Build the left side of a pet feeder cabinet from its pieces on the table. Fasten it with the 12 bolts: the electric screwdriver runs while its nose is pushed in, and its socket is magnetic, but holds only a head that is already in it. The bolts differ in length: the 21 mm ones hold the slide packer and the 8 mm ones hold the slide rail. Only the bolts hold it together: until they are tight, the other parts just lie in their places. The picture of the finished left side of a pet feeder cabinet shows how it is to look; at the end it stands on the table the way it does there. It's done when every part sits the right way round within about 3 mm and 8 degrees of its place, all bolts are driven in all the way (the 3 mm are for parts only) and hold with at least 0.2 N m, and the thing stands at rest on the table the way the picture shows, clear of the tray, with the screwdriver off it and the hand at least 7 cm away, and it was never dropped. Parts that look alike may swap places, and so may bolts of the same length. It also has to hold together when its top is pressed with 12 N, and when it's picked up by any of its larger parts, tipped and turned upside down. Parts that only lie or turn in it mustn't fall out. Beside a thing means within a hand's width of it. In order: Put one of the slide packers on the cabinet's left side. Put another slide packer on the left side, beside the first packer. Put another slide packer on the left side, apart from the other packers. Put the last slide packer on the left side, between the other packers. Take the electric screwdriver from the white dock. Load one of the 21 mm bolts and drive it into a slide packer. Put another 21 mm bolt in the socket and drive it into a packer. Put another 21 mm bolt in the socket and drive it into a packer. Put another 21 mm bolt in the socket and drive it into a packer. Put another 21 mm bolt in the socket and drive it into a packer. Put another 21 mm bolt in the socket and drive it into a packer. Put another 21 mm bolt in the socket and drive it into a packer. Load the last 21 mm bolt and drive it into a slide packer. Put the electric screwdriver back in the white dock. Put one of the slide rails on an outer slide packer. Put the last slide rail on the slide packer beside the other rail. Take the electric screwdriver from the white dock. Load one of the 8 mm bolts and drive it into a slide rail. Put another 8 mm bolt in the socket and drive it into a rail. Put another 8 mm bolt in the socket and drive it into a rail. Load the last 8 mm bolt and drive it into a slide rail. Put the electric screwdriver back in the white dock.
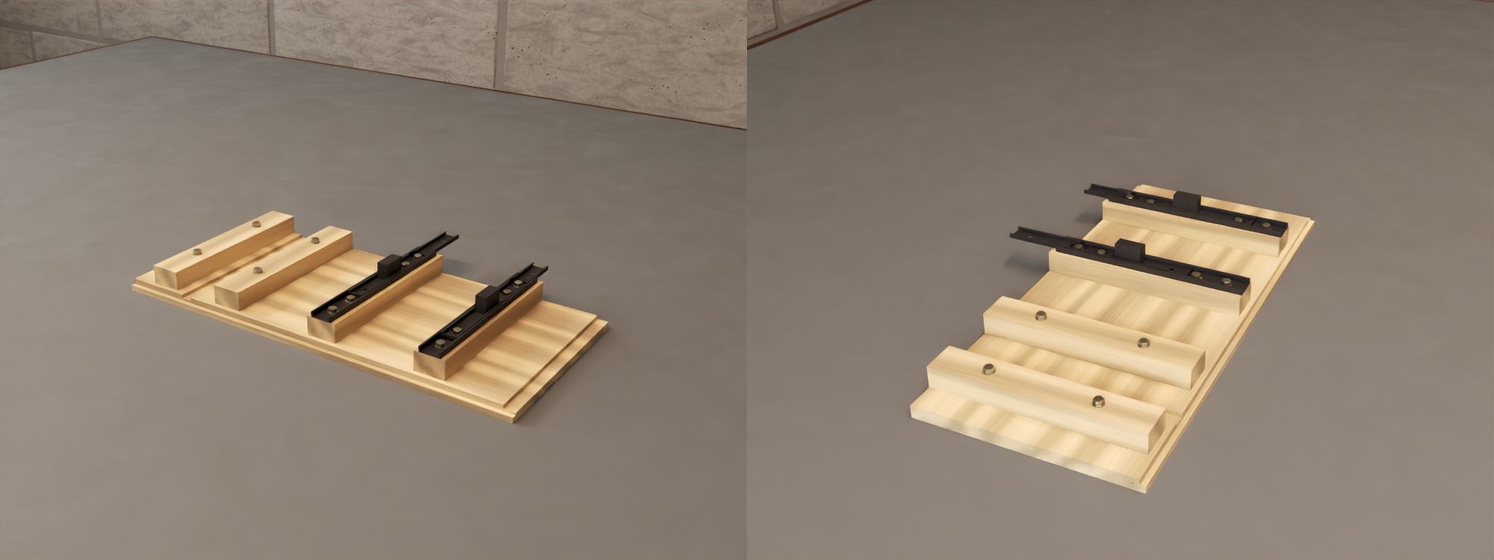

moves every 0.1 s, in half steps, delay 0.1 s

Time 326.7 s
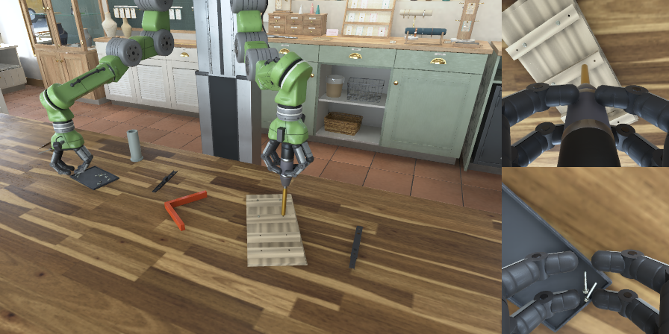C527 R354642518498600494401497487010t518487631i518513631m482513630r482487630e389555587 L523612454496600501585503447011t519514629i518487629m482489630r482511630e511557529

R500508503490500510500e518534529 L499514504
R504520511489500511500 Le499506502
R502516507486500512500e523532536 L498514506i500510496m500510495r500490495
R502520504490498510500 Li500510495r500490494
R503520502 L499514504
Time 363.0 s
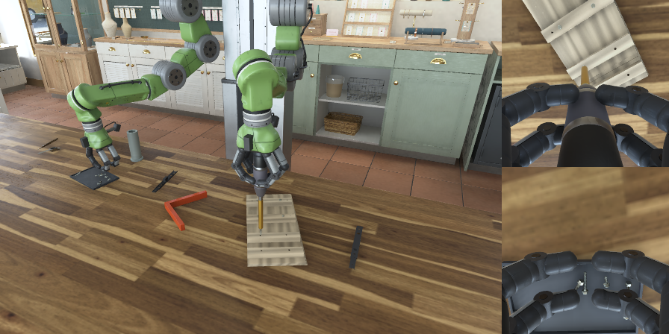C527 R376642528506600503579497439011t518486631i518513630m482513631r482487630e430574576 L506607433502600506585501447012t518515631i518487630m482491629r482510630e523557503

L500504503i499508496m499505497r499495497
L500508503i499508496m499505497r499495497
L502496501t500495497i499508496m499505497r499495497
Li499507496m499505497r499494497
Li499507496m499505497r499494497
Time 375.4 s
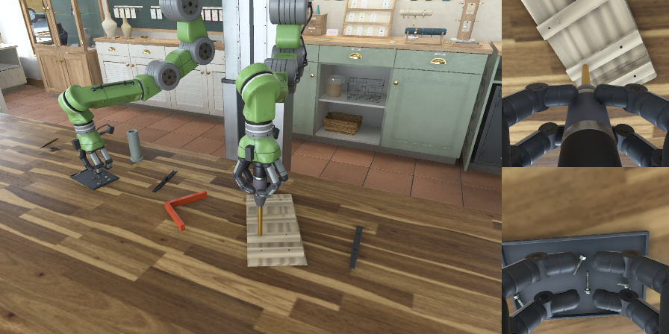C527 R372642523506600503576497435009t518487630i518513631m482513630r482487630e425573571 L506614433499600502585502447011t519514629i518487629m482492628r482511629e524560507

hold
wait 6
R501506498504500495500
R500514497508498493500
R498520496509498492500
R498520496508500493500
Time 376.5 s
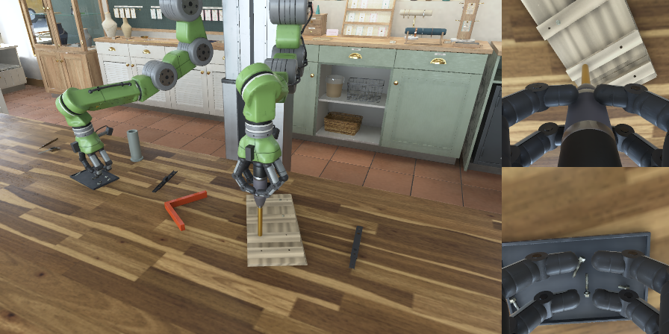C527 R372644523510599506576497435009t518487630i518513631m482513630r482487630e423572569 L506614433499600501585502447011t519514629i518487629m482492628r482511629e524560507

R500516497
R501514498501500498500
R504510501
R503506500
hold
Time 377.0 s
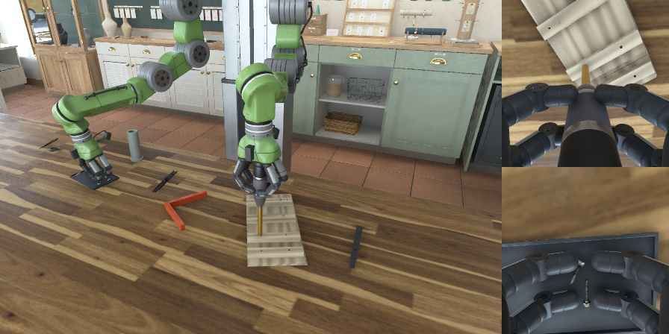C527 R372648523513599509576496435009t518487630i518513631m482513630r482487630e420573566 L506614433499600502585502447011t519514629i518487629m482492628r482511629e524560507

hold
Rt500501500m500500501
Ri500499499m500499500r500501500
Rt500503499i500496498m500496499r500504499
Rt500504498i500494497m500495498r500506498
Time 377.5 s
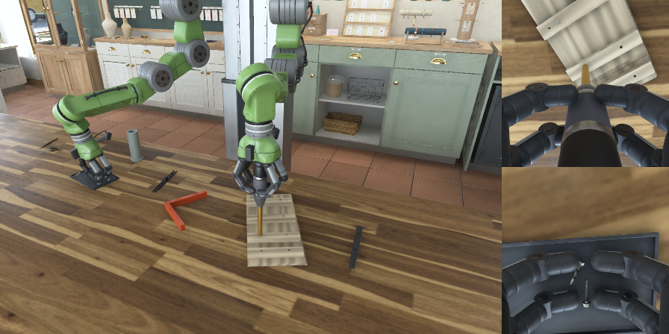C527 R372648523512599509576496435008t518488630i518513630m482513630r482488630e420573566 L506614433499600501585502447011t519514629i518487629m482492628r482510629e524560507

Rm500495498r500505498
Rt500503499i500496499
Rt500498502i500503503m500502503r500497503
Rt500502502i500498503m500503503r500497503
Rt500503501
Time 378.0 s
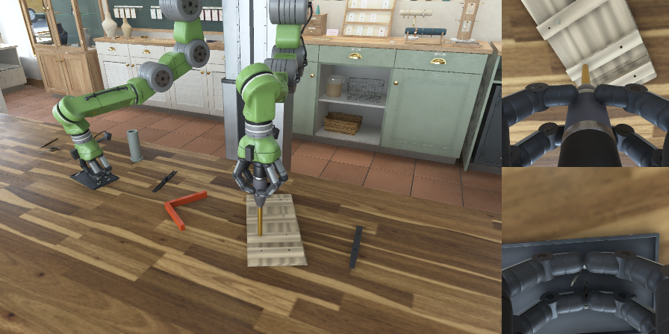C527 R372648523513599509576496435001t518491630i518508629m482508629r482492629e420573566 L506614433499600502585502447011t519514629i518487629m482492628r482510629e524560507

Rt500504500i500496500
Rt500501499i500498498m500498500r500502500
Rt500502498i500495496m500495498r500505498
Rt500503498i500494496m500493498r500506498
Ri500495498m500496499r500504499
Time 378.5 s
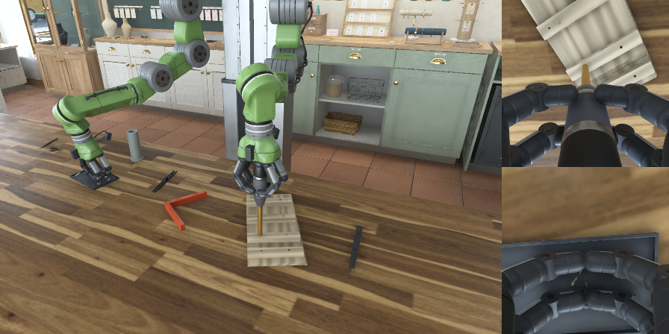C527 R372648523512599509576496435000t518494630i518506630m482507629r482493629e420573566 L506614433499600502585502447011t519514629i518487629m482492628r482510629e524560507

Ri500495497m500495498r500505498
Rt500503498
hold
Ri500495497
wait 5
R502500501 L500510503
R502496501 L500506503
R500492500 L507502501503500505500
R500486500 L517500495507500513500
R500480500 L526502490512500520500
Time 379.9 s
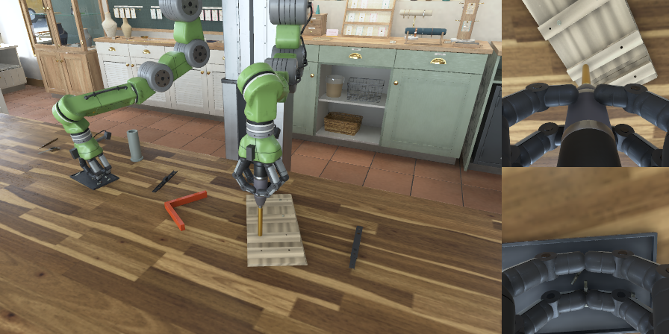C527 R372647522513599509576496435000t518494630i518506630m482507630r482493630e420572566 L507613432495600504585506448011t519514629i518487629m482492628r482510629e525559505

R502474501 L532504485514500524500
R503472500 L534508483515500527500
R502470501 L534510483513500528500
R502478501 L534510486513500528500
R502488501 L531512486513500528500
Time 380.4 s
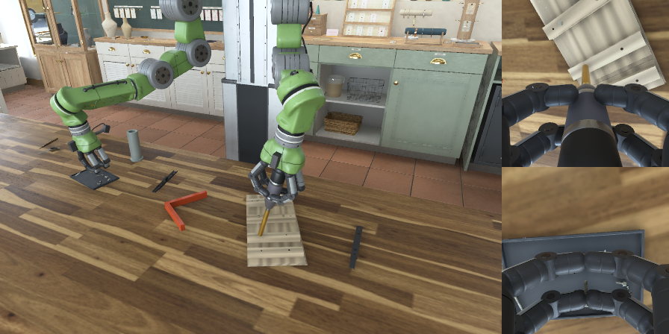C527 R372640522512599509576496435000t518494630i518506630m482507630r482493630e421570567 L514614429473595517581532450011t519514629i518487629m482492628r482510629e532555496

R502496501 L530512488513500526500
L526514487511500524500e529502460
L519508492508500516500
L511498496
L504486498
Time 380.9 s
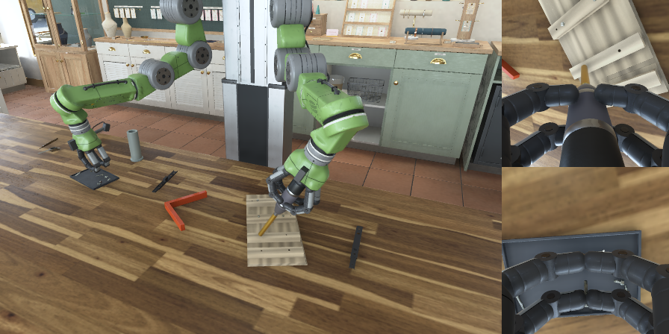C527 R372639522512599509576496435000t518494630i518506630m482507630r482493630e421571567 L519615426458587525574549453011t519514630i518487629m482492628r482511629e538553488

L506476499e504496495
Re498492496 L504470501
L503468502e502492497
L502474501
hold
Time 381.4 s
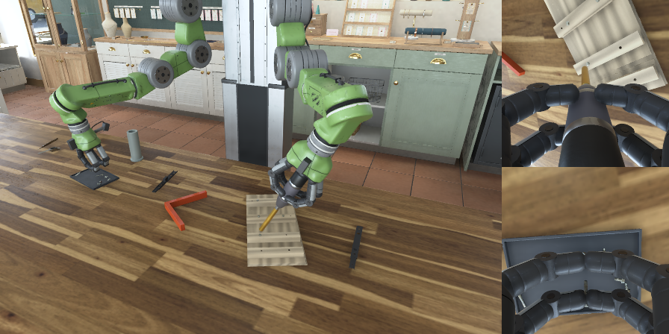C527 R372640523513599509576496435000t518494630i518506630m482507630r482493630e421570567 L520610425458588524574548453011t519514630i518487630m482493628r482511629e539551487

hold
hold
hold
hold
hold
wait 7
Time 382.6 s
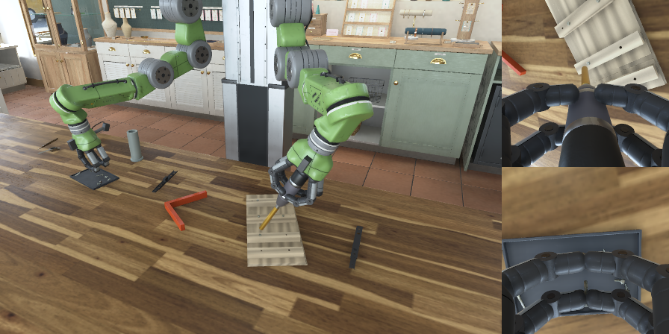C527 R372640522513599509576496435000t518494630i518506630m482507630r482493630e421570567 L520609425458588525574548453011t519514630i518487630m482493628r482511629e539551487

hold
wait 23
R502496501497496498500 L495494506
R504494501495490493500 L486492512
R509492502490480487500 L474490520500498500500e488514516
R513490500485470483500 L464490530
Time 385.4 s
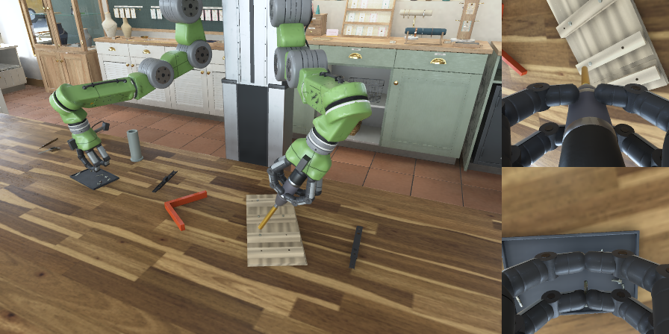C527 R373639522515599508579493439000t518494630i518506630m482507630r482493630e420570567 L518609426458588524574548453011t519514630i518487630m482493628r482511629e538552489

R518486499477460477500 L450488537503496500500
R522482495470452474500 L440484544503496500500
R528484494462444470500 L428482553503496500500
R530484491454438468500 L421482558503496500500
R533484488448436469500 L416480558503494500500
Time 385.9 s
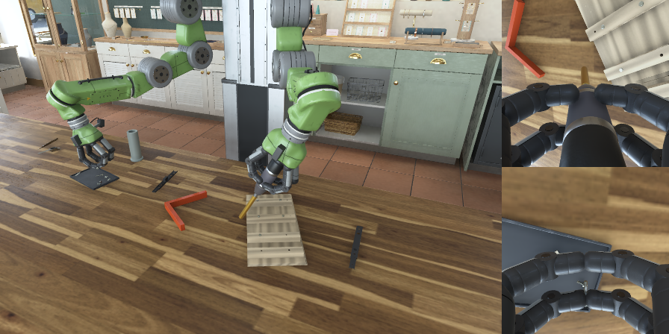C527 R378636520533594496591467474000t518494630i518506630m482507630r482493630e419569569 L505606435458588524576548456011t519514630i518487630m482493628r482511629e533554498

R534484486444436474500 L414480560503494500500e471512546
R536486483439440477500 L414480560503496500500e474524543
R537488479436444478500e483508499 L416482561503496500500e475530539
R537486476434446481500 L417480560503496500500e476526534
R537484473430450485500 L414480560503494500500e476524530
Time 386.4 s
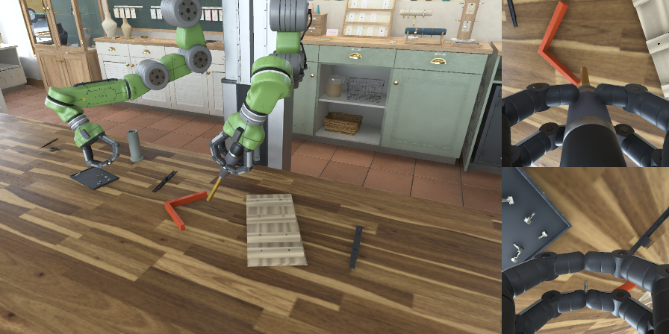C527 R389632514563574476572454551000t518494630i518506630m482507630r482493630e415572570 L481602452458588523579548461011t519514630i518487630m482493628r482510629e525559513

R539488477433458488500e491514498 L414482560503494500500
R536484477437464489500 L414480560503496500500
R530486481446472491500 L417480560503496500500e475514519
R525492484457480494500 L418484562503494500500
R519492489470488496500 L417480560503494500500
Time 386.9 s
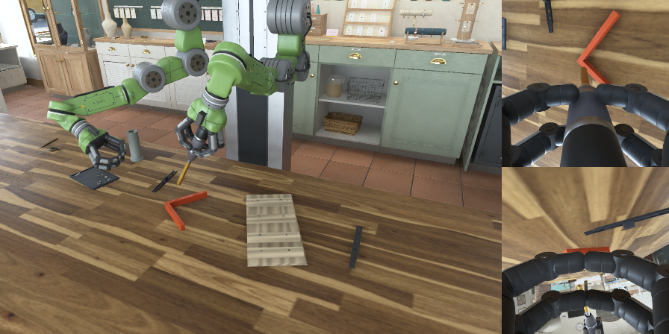C527 R397628507578553467547485587000t518494630i518506630m482507630r482493630e413574570 L461598465458588522581547465011t519514630i518487630m482493628r482510629e520563518

R513492493480492499500 L417476560503496500500
R507496498490496500500 L419480558503496500500
R503498500496500499500 L419480558502494501500
L419480558502494501500
L419480558502494501500
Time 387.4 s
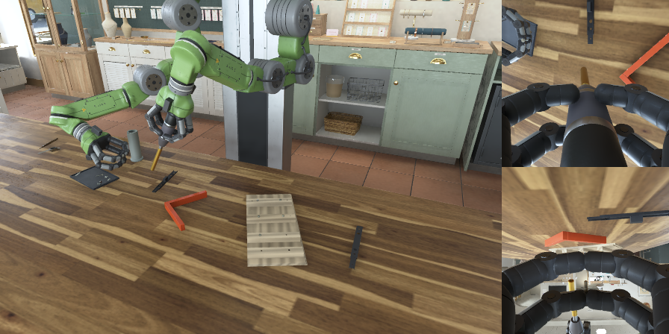C527 R400627505581546464541499591000t518494630i518506630m482507630r482493630e414576570 L440594480458588522583547470011t519514630i518487630m482493628r482510629e513563522

L424482554503494500500
L432484551
L444484542502496501500
L456488534
L469490524500498500500
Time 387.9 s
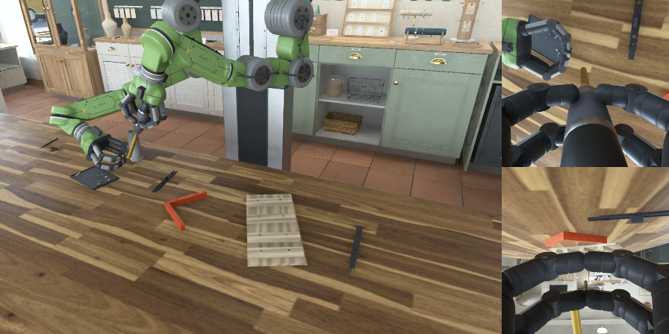C527 R400627505581546464541499591000t518494630i518506630m482507630r482493630e414577570 L420590493458588522585546474011t519514630i518487630m482493628r482510629e504561524

L479490517500498500500
L490494510
L499496504
hold
hold
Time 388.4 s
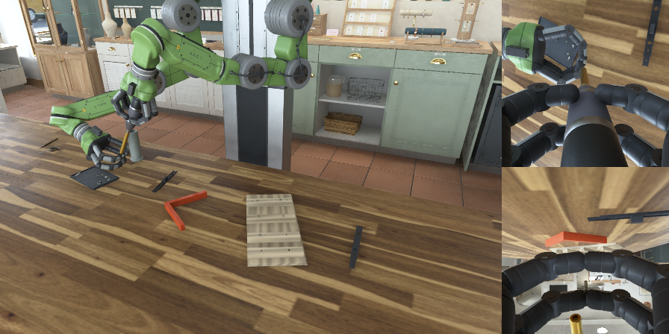C527 R400627505581546464541499591000t518494630i518506630m482507630r482493630e414577570 L414589497458588521585546476011t519514630i518488630m482493628r482510629e501560524

hold
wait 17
L499494504498502496500i500509495r500492496
L491490508493506489500t499495497m500504498e471490495
L484486513492508484500r500493496
L482486514491510483500i500508496
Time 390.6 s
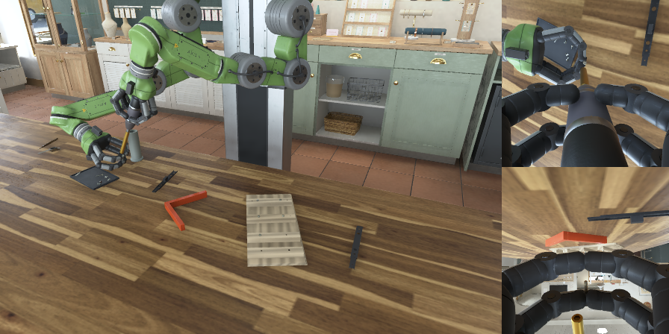C527 R400627505581546464541499591000t518494630i518506630m482507630r482493630e414577570 L414588498461590521586543473011t519514630i518488630m482493628r482510629e499559524

L489486511493508487500t500495497r500494497
L498492506m500503499
hold
Lt499496497
Li500507496m500503498
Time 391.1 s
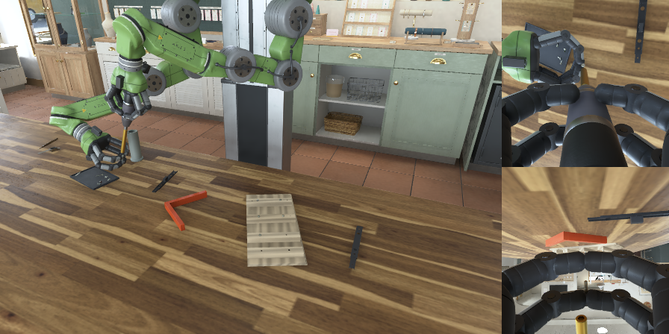C527 R400627505581545464541499591000t518494630i518506630m482507630r482493630e414577570 L411587500471594518588533467011t519514631i518488630m482493628r482510629e493555524

hold
hold
hold
hold
hold
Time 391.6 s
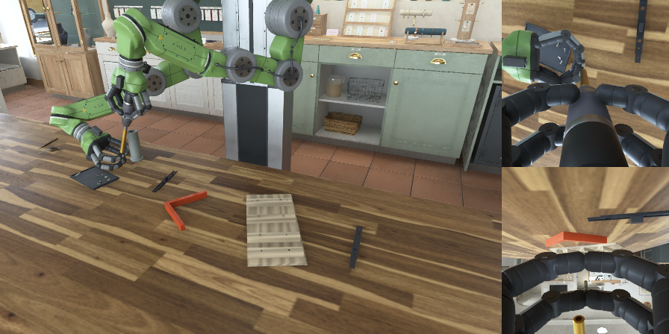C527 R400627505581546464541499591000t518494630i518506630m482507630r482493630e414577570 L411587500471594518588534467011t519514631i518488630m482492628r482510629e493555524

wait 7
Lm500503499
L506498499503500502500
L510500497506500505500
L514502496507500508500
L512502497505500507500
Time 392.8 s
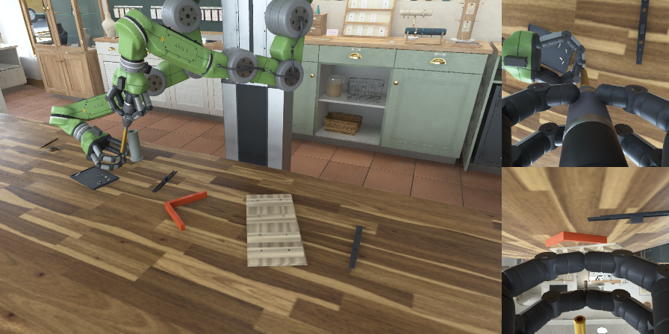C527 R400627505581545464541499591000t518494630i518506630m482507630r482493630e414577570 L412587499468592521587537468011t519514631i518488630m482492628r482510629e494556523

hold
L504496501502500501500
Lr500495498
hold
hold
